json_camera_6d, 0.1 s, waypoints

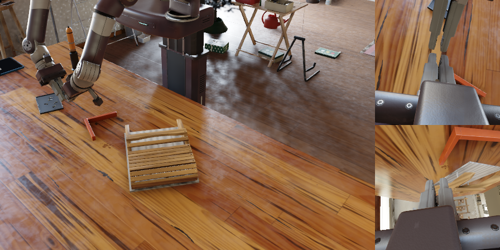R -468 -107 1344, 50 87 3, 68 -41 61, 9. L -433 -103 1310, -52 31 80, 65 -45 61, 6. Base. Camera 825, 0 -81 -58
{"right": {"position": [-0.468, -0.107, 1.344], "rotation": [-0.538, 0.279, 0.795, 0.680, -0.414, 0.606], "gripper": 0.009}, "left": {"position": [-0.433, -0.103, 1.310], "rotation": [-0.551, -0.834, -0.031, 0.653, -0.454, 0.606], "gripper": 0.006}, "base": [0.000, 0.000, 0.000]}

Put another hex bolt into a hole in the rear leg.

{"right": {"position": [-0.530, -0.116, 1.407], "rotation": [-0.718, 0.065, 0.693, 0.612, -0.416, 0.673], "gripper": 0.010}, "left": {"position": [-0.354, -0.084, 1.285], "rotation": [-0.864, -0.480, -0.153, 0.336, -0.774, 0.536], "gripper": 0.000}, "base": [0.000, -0.001, 0.000]}
